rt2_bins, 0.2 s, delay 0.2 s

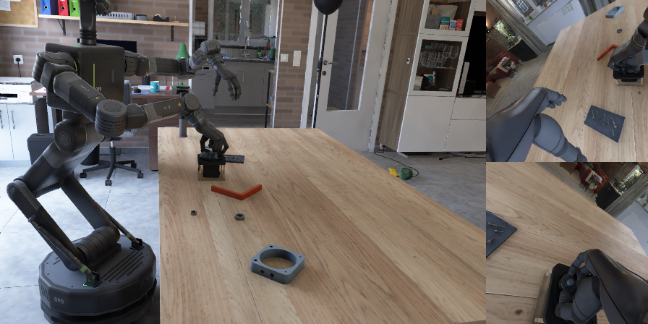R 556 30 79, -2 4 -100, 98 21 -1, 16, tips 17 26 106, 17 68 107, 7 45 63, -10 43 56, -22 42 51. L 489 285 275, 0 -1 -100, -94 34 0, 96, tips 15 12 123, 21 -106 124, 4 -106 125, -13 -107 122, -28 -104 102. Base. Camera 1132 -1343 536, -30 90 -31, 94 33 5

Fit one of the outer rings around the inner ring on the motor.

0 128 128 128 128 128 128 199 127 126 128 127 130 128 128 128 128 128 128 128 128 128 128 128 128 128 128 128 128 0 128 128 128 128 128 128 128 128 128 128 128 128 128 128 128 128 128 128
